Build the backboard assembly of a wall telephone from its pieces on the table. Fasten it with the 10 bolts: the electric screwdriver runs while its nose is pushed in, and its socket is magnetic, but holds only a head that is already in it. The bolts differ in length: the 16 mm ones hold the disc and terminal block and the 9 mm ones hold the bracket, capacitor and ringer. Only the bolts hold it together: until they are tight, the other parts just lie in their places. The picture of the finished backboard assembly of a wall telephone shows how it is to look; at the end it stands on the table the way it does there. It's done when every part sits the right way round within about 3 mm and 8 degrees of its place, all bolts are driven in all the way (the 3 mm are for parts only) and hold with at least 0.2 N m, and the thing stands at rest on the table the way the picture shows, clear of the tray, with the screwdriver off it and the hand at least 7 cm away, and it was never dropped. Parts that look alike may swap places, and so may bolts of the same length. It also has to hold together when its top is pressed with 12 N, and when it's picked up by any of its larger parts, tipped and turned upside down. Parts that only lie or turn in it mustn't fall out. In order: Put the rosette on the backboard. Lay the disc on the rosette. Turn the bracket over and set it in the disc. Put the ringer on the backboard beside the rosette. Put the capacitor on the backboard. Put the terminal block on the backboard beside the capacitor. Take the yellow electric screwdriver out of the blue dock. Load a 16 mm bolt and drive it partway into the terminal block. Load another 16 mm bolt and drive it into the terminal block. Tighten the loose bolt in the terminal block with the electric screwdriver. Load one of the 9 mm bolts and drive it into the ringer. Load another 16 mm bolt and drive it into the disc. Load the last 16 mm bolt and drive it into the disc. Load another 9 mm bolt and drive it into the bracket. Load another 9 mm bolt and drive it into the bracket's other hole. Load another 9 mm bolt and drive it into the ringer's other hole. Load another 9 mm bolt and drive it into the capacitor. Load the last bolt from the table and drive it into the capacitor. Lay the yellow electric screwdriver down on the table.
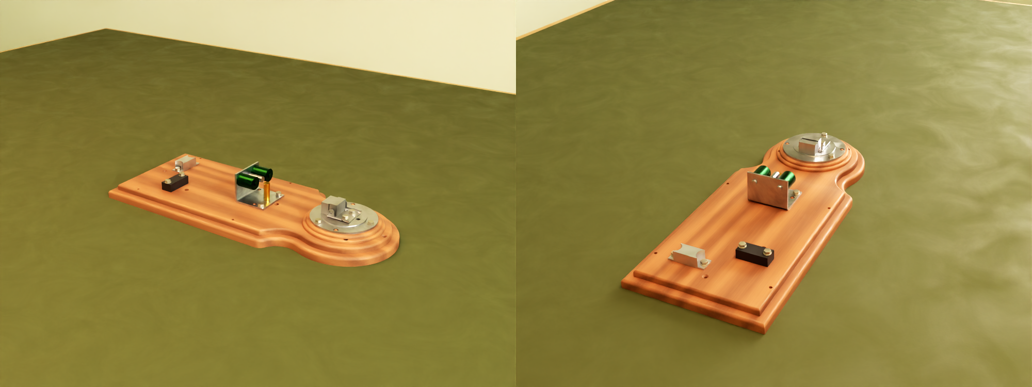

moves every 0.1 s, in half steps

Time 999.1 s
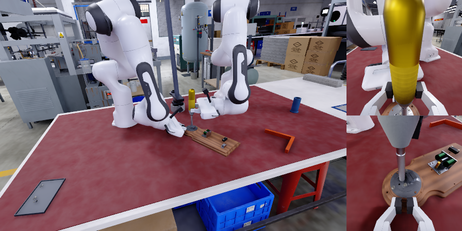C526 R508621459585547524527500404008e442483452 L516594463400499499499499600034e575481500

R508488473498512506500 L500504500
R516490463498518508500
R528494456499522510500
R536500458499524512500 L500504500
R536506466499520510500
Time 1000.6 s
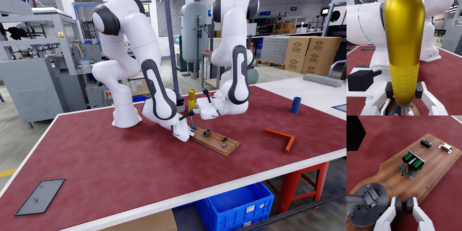C526 R519623446582558501501500400008e447484453 L516595463400499498498500600034e575481500

L500504500
hold
R500502500 L500504500
hold
hold
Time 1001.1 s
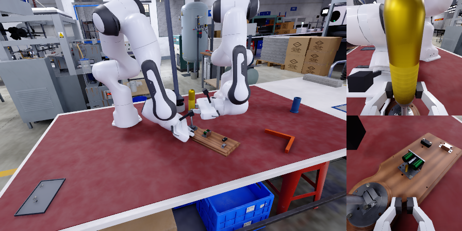C526 R518623446582558501501500400008e447484453 L516595463400499499499500600034e575481500

R500502498 L500504500
hold
R500502500
hold
L500506500
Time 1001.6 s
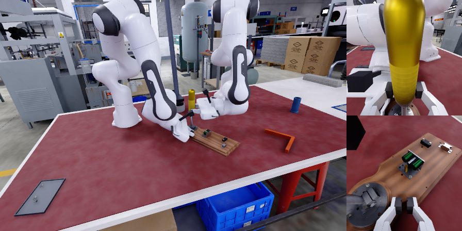C526 R519623446582558501501500400008e447484453 L516595463400499499499500600034e575481500

hold
hold
hold
hold
hold
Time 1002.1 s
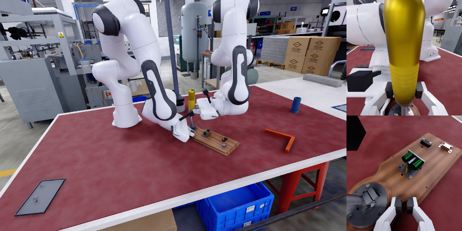C526 R519623446582558501501500400008e447484453 L516595463400499499499500600034e575481500

hold
hold
hold
hold
hold
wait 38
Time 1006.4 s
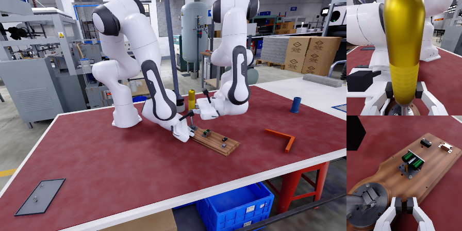C526 R519623446582558501501500400008e447484453 L516595463400499499499500600034e575481500

hold
hold
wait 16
L500502500
L500498500
L500492500
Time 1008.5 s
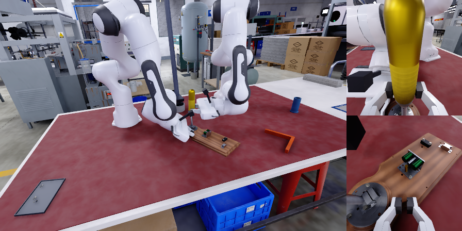C526 R519623446582558501501500400008e447484453 L516595463400499499499500600034e575481500

L500488500
L500486500
R498500500 L498484500
R492496498 L500488500
R482488497498500500497 L500492500
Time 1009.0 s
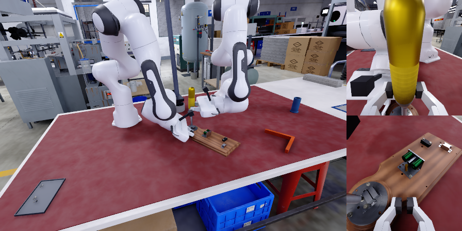C526 R518623446582558501501500400008e446484453 L516592463400499499499500600034e576479503

R467478488496498502500 L500496500
R453474477494494506500
R436476460491492511500
R425480446487490515500
R418484441487490515500
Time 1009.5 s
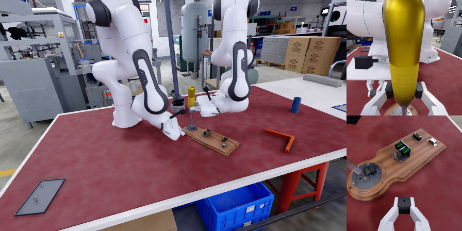C526 R504617438577563501507493400000e439476460 L516591463400499499499500600034e576479503

R417488443487488515500
R412490441487488517500
R410490439485488519500
R410490439487486519500
R412490439487486517500
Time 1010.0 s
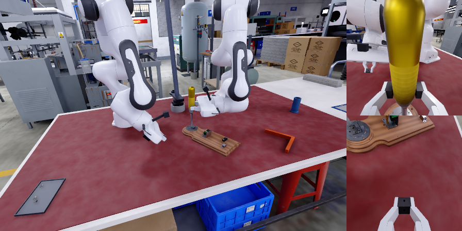C526 R483614424568573501518484403000e431472465 L516591463400499499499500600034e576479503

R412492437487486517500
R412494439487486519500
R410496439487486519500
R410496441489486517500
R413498443489486517500
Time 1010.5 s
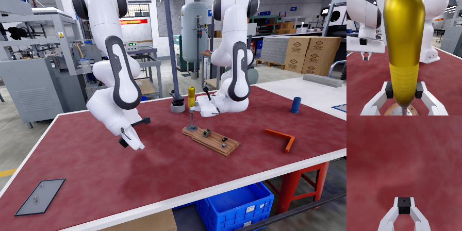C526 R457613406555584501536478410000e425472464 L516591463400499499499500600034e576479503

R417500447489486517500
R415502447491486517500
R409504447491484517500
R407506447491484519500
R409508447491484519500
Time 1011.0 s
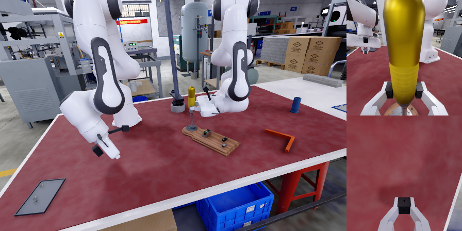C526 R436613393543590501551477417000e420474460 L516591463400499499499500600034e576479503

R407510445493484516500
R403512446493484516500
R401512448493484518500
R403512452493482518500
R405512451493482518500
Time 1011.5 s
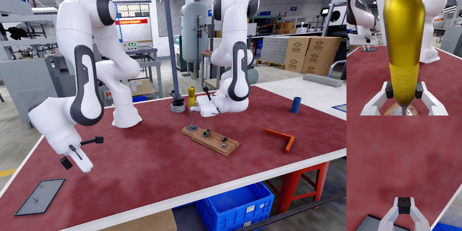C526 R408616378526597501569482430000e415479451 L516591463400499499499500600034e576479503

R405516451495482516500
R405516449495482516500
R403516452495484518500
R409516453495484518500
R415520457497484516500
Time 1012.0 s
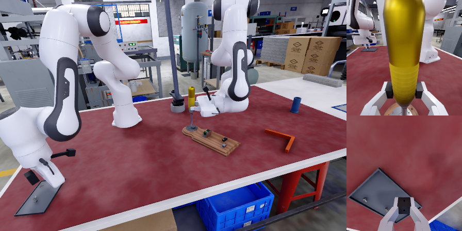C526 R385619366512599501581491442000e411488441 L516591463400499499499500600034e576479503

R422518460497484514500
R430516464497486512500
R448510473499490510500
R469508484498494506500
R487504491498498504500
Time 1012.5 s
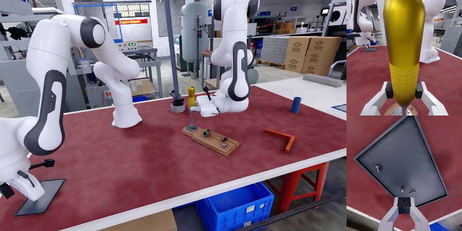C526 R367623357501600501588499453000e407496435 L516591463400499499499500600034e576479503

hold
hold
hold
hold
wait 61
R500502500
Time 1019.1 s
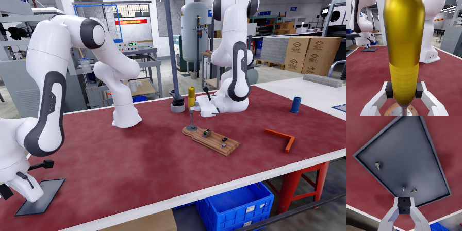C526 R366624357500600500588500453000e407496434 L516591463400499499499500600034e576479503

R498506500
R498512500
R498514500
R500510500
R500506500
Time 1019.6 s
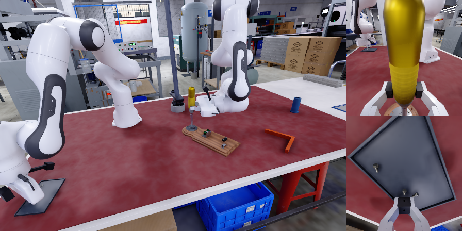C526 R366626357500600500588500453000e407498433 L516591463400499499499500600034e576479503

R502504502
R502502504
R504500508
R505500510
R507500512
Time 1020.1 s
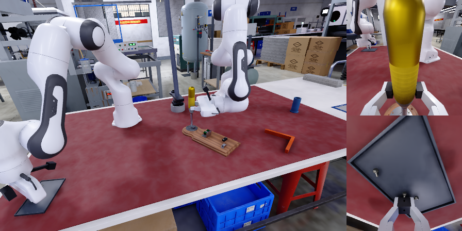C526 R366627358500600500588500453000e407497434 L516591463400499499499500600034e576479503

R507500512
R507500512
R507500512
R507500512
R507500510
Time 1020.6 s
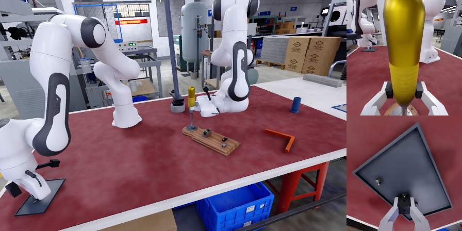C526 R368627361500600500588500453000e408496435 L516591463400499499499500600034e576479503

R505498510
R504496506500500500509
R502490500
R500486498
R498484498
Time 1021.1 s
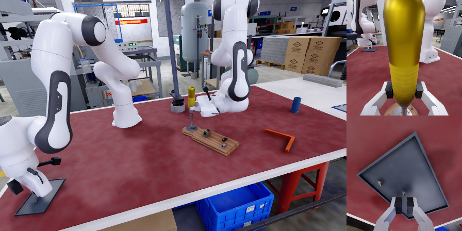C526 R369625362500600500588500453008e408494436 L516591463400499499499500600034e576479503

R500488500
hold
hold
hold
hold
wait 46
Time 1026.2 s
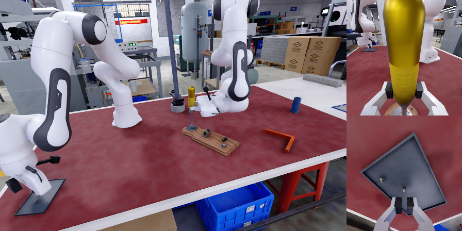C526 R369624362500600500588500453008e408493437 L516591463400499499499500600034e576479503

R500500498500504500500
R500498496500510500500
R498498494500518500500
R497498488500532500500
R499498482500544500500
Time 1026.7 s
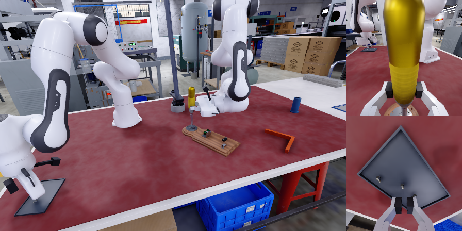C526 R368623361500600500580500440008e409494436 L516591463400499499499500600034e576479503

R501496480500550500500
R497496480500554500500
R497498482500552500500
R499500482500544500500
R499504488500532500500
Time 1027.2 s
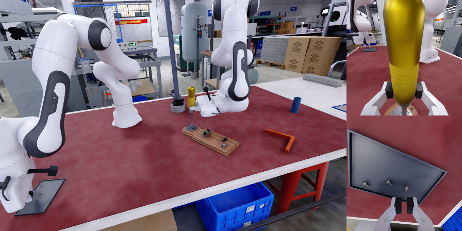C526 R368623355500600500542500409008e413497433 L516591463400499499499500600034e576479503

R500504492500520500500
R500504496
R500504500
R498504502500500500500
hold
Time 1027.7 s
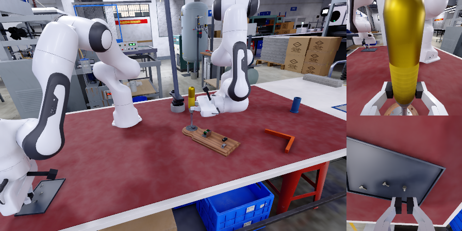C526 R368624355500600500536500407008e414498432 L516591463400499499499500600034e576479503

R500500500
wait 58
R500502500
R500504498
R500508498
R500510500
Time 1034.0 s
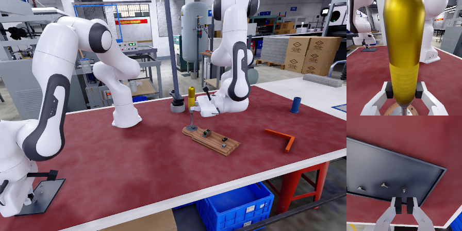C526 R368625355500600500536500407008e414499432 L516591463400499499499500600034e576479503

R500512500
R500512500
R500510500
R500508500
R500506500
